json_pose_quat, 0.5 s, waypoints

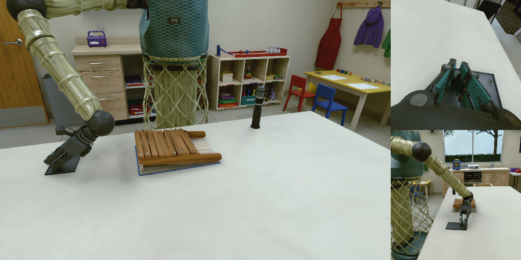R 731 -428 38, 1 -79 -62, -100 -1 0, 12. Base. Camera 1463 4 517, -89 8 -45, 8 100 2
{"arm": {"position": [0.731, -0.428, 0.038], "rotation": [0.307, 0.640, -0.632, 0.311], "gripper": 0.012}, "base": [0.000, 0.000, 0.000]}

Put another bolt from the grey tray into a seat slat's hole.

{"arm": {"position": [0.733, -0.433, 0.045], "rotation": [0.250, 0.712, -0.595, 0.276]}}
